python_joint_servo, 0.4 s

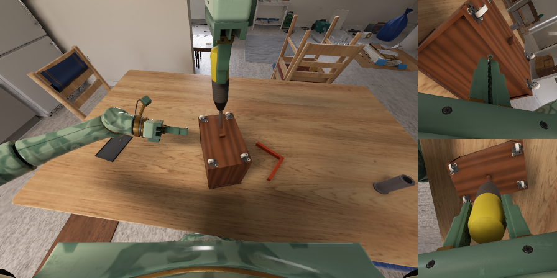R joints 131 15 -94 89 -98 117 -62, 440 -21 410, -1 1 -100, 99 13 0, 37. L joints 61 55 -73 106 -52 43 -50, 461 85 186, 7 -96 -29, -73 -24 63, 2. Torso joints 295. Base. Head 0 54. Camera 157 0 561, 59 0 -81, 0 -100 0
right.servo_j([2.289, 0.254, -1.636, 1.545, -1.709, 2.038, -1.086])
right.gripper.move(0.037)
left.servo_j([1.070, 0.962, -1.268, 1.850, -0.916, 0.745, -0.879])
left.gripper.move(0.002)
torso.move(0.295)
base.move(0.000, 0.000, 0.000)
head.move(0.000, 0.941)

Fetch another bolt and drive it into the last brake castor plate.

right.servo_j([2.292, 0.253, -1.636, 1.544, -1.708, 2.041, -1.088])
right.gripper.move(0.000)
left.servo_j([0.899, 0.852, -1.102, 1.881, -0.907, 0.694, -1.334])
left.gripper.move(0.004)
head.move(0.000, 0.939)
